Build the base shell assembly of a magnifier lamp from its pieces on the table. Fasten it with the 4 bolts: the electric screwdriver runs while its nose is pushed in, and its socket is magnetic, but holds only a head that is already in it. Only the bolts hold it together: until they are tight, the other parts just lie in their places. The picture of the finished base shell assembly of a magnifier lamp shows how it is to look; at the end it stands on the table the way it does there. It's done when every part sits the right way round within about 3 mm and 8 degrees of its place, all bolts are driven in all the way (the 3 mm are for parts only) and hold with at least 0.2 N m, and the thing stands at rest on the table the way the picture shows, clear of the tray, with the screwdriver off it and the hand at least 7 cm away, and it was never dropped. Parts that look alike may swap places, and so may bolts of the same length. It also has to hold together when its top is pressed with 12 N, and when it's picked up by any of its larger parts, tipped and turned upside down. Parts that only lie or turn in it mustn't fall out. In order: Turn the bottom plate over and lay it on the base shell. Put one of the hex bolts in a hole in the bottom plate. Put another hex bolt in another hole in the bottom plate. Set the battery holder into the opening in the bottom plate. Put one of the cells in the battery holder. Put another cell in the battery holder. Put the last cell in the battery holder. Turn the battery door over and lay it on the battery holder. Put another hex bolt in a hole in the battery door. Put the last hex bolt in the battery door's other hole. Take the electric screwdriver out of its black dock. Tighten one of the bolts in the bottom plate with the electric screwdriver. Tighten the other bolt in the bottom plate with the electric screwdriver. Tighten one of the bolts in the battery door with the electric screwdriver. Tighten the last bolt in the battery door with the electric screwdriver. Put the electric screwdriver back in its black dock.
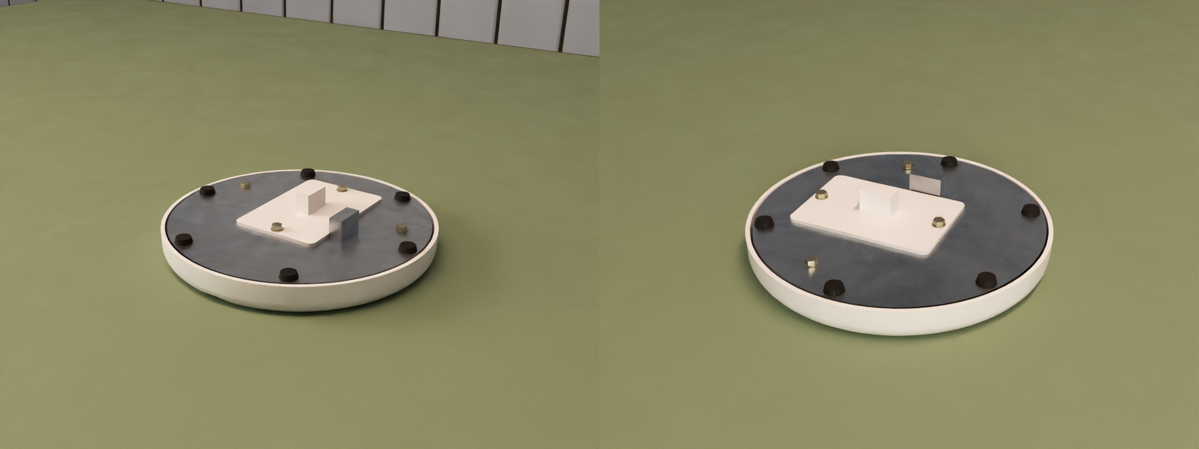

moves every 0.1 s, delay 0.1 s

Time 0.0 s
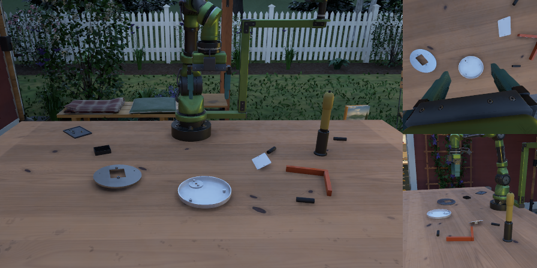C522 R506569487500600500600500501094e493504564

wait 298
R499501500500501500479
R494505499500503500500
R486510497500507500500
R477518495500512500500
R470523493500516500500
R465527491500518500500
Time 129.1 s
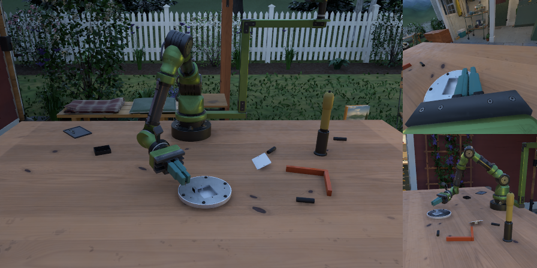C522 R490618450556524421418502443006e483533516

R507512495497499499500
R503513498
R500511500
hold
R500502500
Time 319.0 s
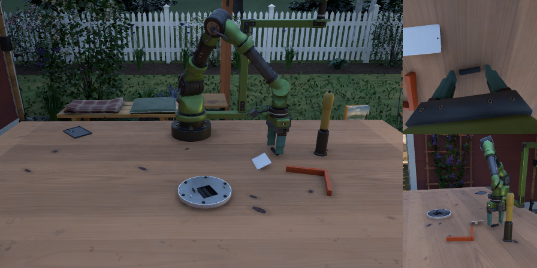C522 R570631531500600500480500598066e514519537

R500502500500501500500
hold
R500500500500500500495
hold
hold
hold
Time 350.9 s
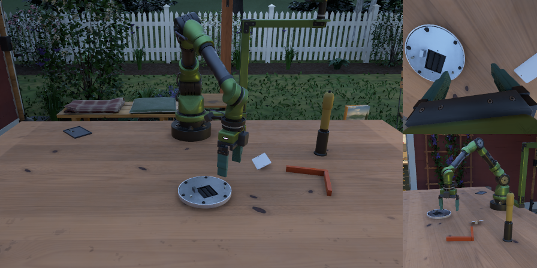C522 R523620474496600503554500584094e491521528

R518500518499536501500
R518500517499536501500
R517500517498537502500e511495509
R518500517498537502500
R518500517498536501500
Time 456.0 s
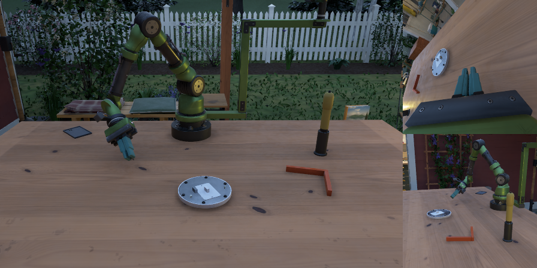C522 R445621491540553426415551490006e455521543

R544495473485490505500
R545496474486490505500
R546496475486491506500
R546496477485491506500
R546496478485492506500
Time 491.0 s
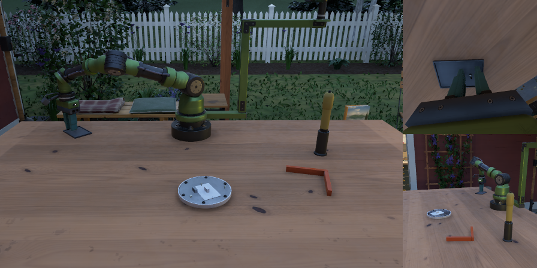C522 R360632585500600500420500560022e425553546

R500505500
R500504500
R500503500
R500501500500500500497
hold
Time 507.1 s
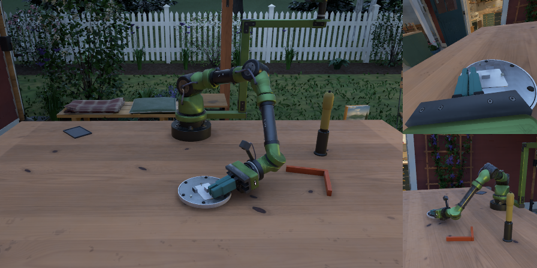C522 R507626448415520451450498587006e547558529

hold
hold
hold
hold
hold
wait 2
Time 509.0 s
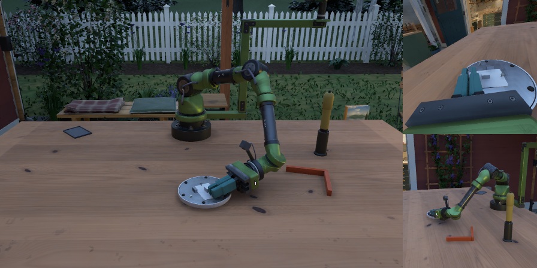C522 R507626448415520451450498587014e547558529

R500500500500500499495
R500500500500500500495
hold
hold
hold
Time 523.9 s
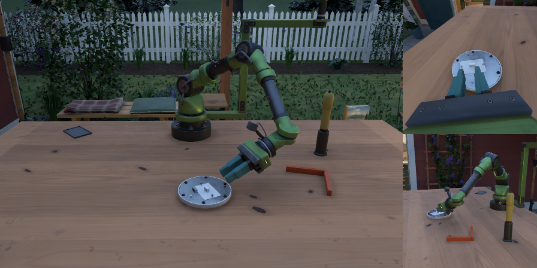C522 R518620461419551472460486591031e540542532

R541500541524510471500
R543497541523509470500
R545494540521507470500
R547492539519506470500
R548490537517506469500
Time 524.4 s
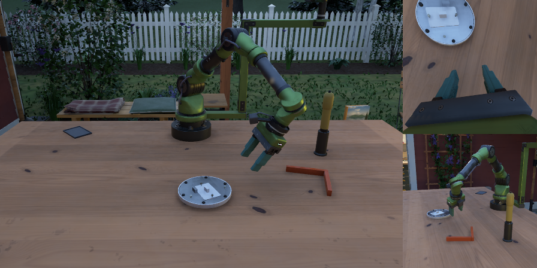C522 R540619483455588513462468587056e527531531

R549487535515506469500
R549484533513505469500
R549482532512504469500
R548480530510505469500
R548478529508505469500e484489506
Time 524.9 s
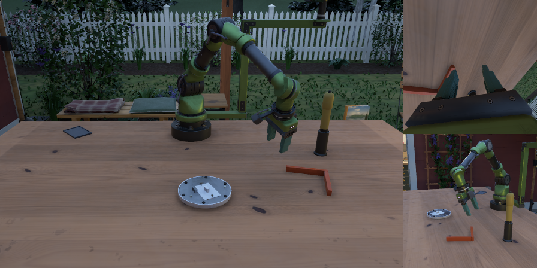C522 R566612502509591539451470582056e516524532

R548476528507505469500
R547475527506505470500
R543475525505506472500
R538477522503506476500
R532481518502505480500
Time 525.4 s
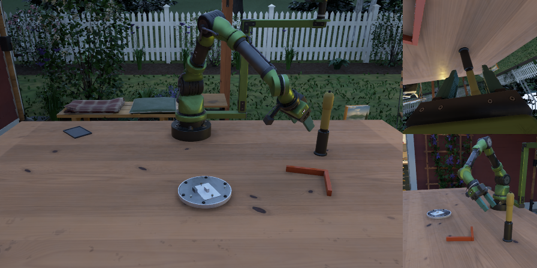C522 R588600515553571546446487583056e509519534

R527490515501504484500
R522500512501503489500
R515506508
R508507505
R504505502
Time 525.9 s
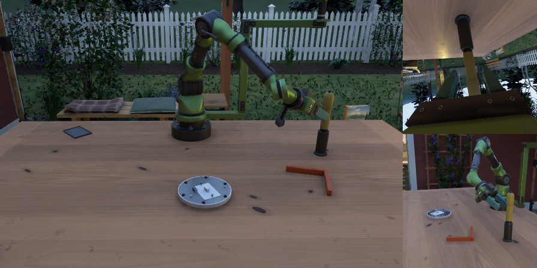C522 R604595524575550544450500586056e508520532

hold
R500500500
hold
hold
hold
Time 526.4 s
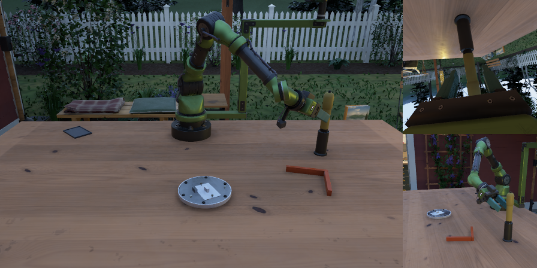C522 R605596525575550544450500586056e509521532

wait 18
R503502502
R507505504500500499500
R512508507
R516510509e513506498
R516511510
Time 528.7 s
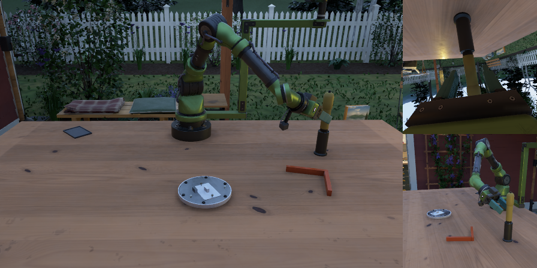C522 R609599527575550544450500586056e510522530

R514510508
R512508506
R508506505
R505503504
hold
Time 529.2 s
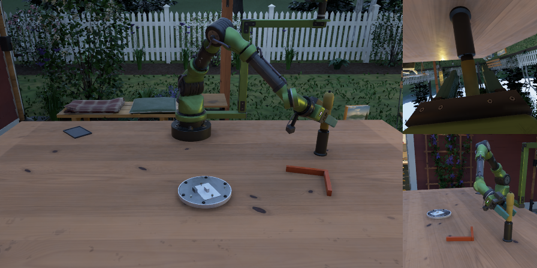C522 R615603530575550544450500586056e516526529

hold
R499500499500500500460
R499500499500500500460
R500500500500500500460
hold
R500500500500500500460
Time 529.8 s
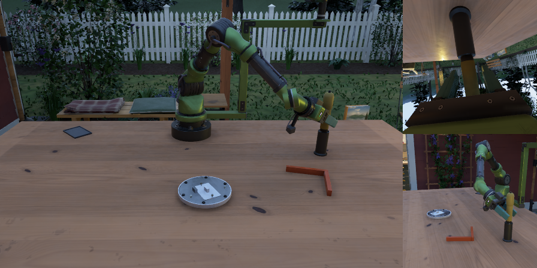C522 R615603530575550544450500586049e516526529

R500500500500500500465
hold
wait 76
R500495500
R500486500
R500474500
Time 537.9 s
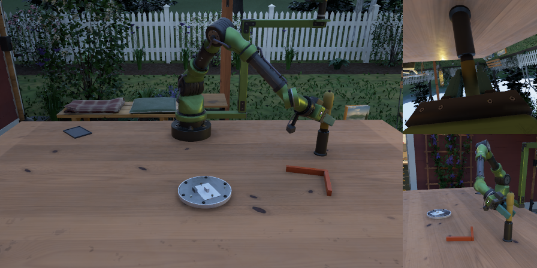C522 R615602531575550544450500586033e516526529

R500465500500500500500
R500460500
R500459500
R499464500
R500470500
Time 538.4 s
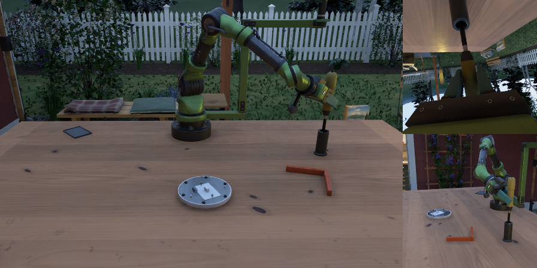C522 R615585531575550543450500587033e512518538

R496479496
R489489492
R479497485500501500500
R469502479500502500500
R462504473500503500500
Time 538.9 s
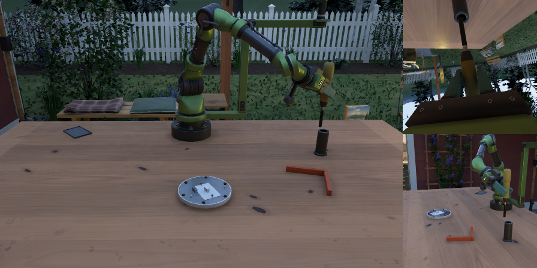C522 R610576527575550543450500587033e508514541

R459504471501503501500
R458505471501502501500
R458505470500502500500
R458505470500503500500
R458504470500503501500e488501496
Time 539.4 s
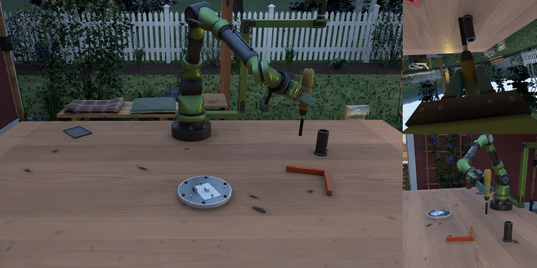C522 R586579510577550539455499589033e499513541

R458505470500502501500
R457505469500502500500
R457505469500503500500
R457505470500503501500
R457505470500503501500
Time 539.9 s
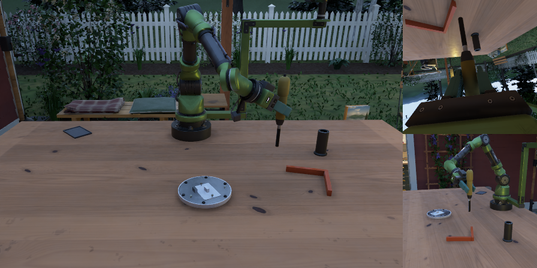C522 R564582494579551535460499592033e491514537

R457505470501503500500
R457506470501503500500
R457506471500503501500
R457505471
R457504470500502500500
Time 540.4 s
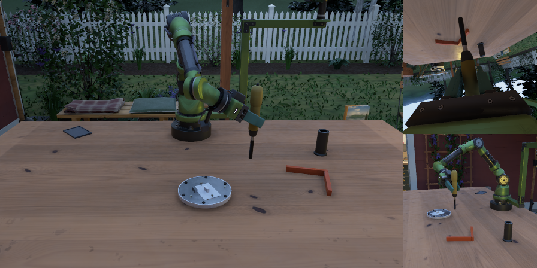C522 R540585479580552531465498594033e482520530

R458505470500503500500e486517484
R459505471500503500500
R459505472500503500500
R458505471500503500500
R460504471500503500500
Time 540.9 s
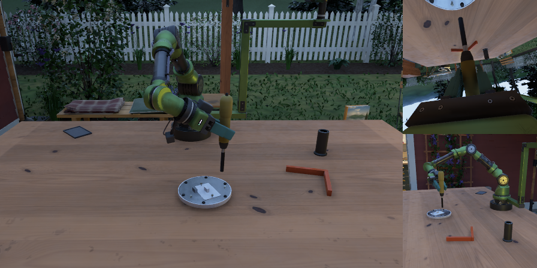C522 R518588463581552527469498595033e474530521

R462503472500503501500
R468504476
R475507482500502500500
R483510488
R489513492500501500500
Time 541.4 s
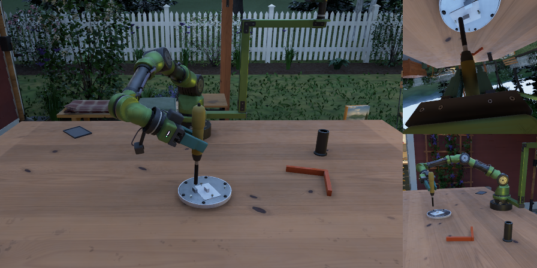C522 R500591451581553524473497596033e466545513

R494513496
R498512499
R500508500
hold
hold
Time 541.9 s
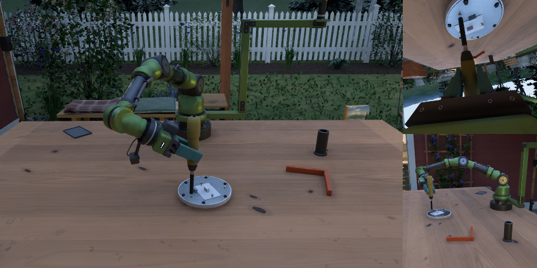C522 R498597449581553524474497596033e465551510

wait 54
R500500500
R500501500500500501500
R501502499
R502501499501500502500
R502501500501500502500
R501501500
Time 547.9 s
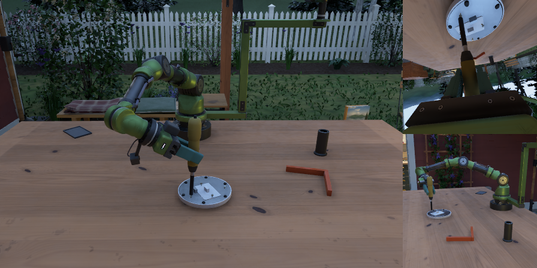C522 R499598449580554524474496596033e466551510

hold
R500502500
R500502500
R500502500
R500502500
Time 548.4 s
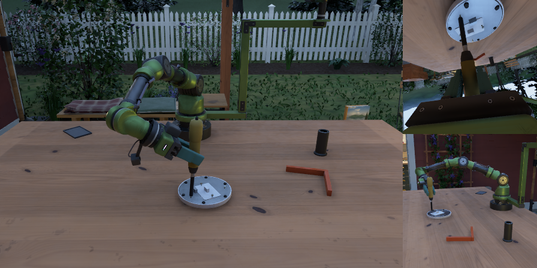C522 R499599449580555524474496596033e466551510

R500503500
R500502500
R499503500
hold
R499502500
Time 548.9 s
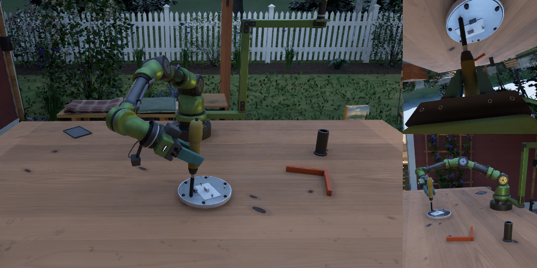C522 R499599449580555524474495596033e466552510

R498502501499500499500
R497502501499500497500
R496502501498500496500
R496502501498500496500
R496502501498500497500
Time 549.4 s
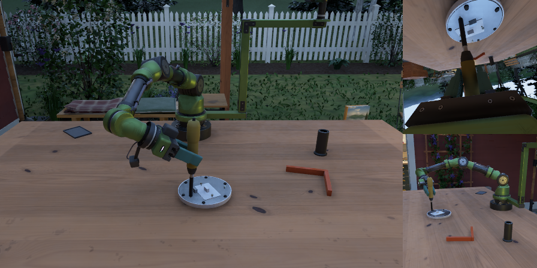C522 R498599449581553524474497596033e464552510

R497503501499500497500
R497503501499500498500
hold
hold
hold
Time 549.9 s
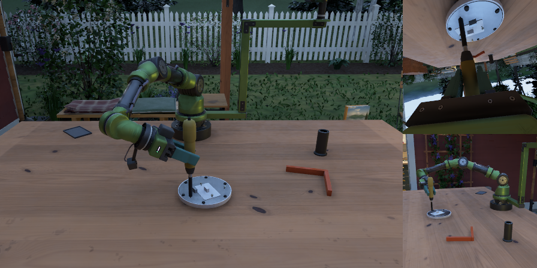C522 R496599450584550523474500597033e462552511

hold
hold
hold
hold
hold
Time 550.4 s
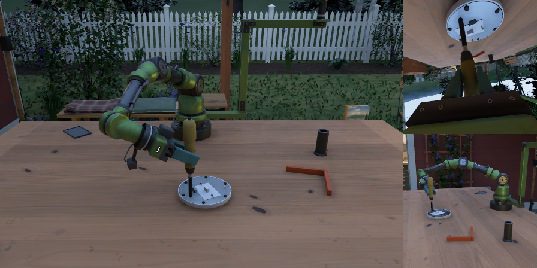C522 R496599450584550523474500597033e462552511

hold
hold
hold
hold
hold
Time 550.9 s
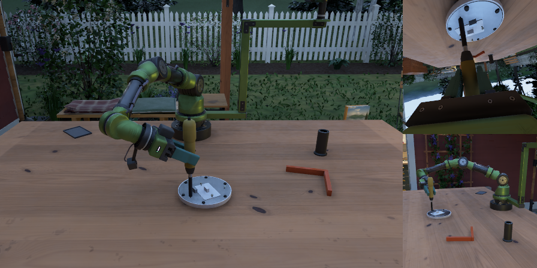C522 R496599450584550523474500597033e462552511

hold
hold
hold
hold
hold
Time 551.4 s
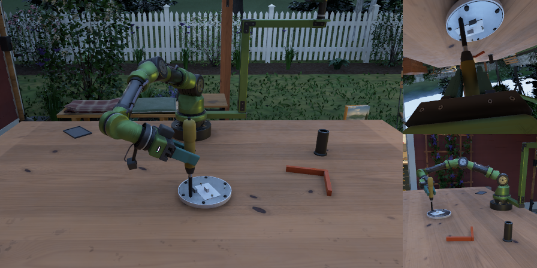C522 R496599450584550523474500597033e462552511

hold
hold
hold
hold
hold
